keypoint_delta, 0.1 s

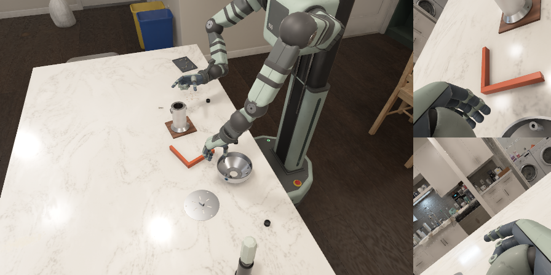R -101 702 1020, -23 -1 -97, -97 0 23, 61, tips 13 -11 103, 13 89 104, 5 37 63, -8 34 55. L 34 760 683, 13 99 -3, 97 -13 -22, 34, tips 13 -16 104, 18 -62 105, 3 -63 105, -10 -63 102. Base. Camera 1613, 0 70 71, 100 1 0

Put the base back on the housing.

R500500500504500499496500501t501500500i500500500m500500501r500500500 L500505500t500500500i500500500m500501500r500500500 B500500500
